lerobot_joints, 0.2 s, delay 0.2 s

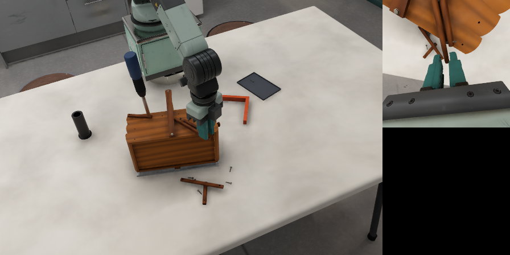R joints 16 51 20 82 -20 51 -16, 568 -71 182, 0 0 -100, -43 90 0, 16. Camera 1240 -337 920, -67 22 -70, 39 92 -8
{"j1.pos": 16.2, "j2.pos": 50.9, "j3.pos": 19.8, "j4.pos": 81.9, "j5.pos": -20.1, "j6.pos": 50.7, "j7.pos": -16.0, "grip.pos": 17}

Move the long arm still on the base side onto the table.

{"j1.pos": 16.0, "j2.pos": 52.0, "j3.pos": 19.4, "j4.pos": 82.0, "j5.pos": -20.4, "j6.pos": 49.5, "j7.pos": -15.9, "grip.pos": 17}
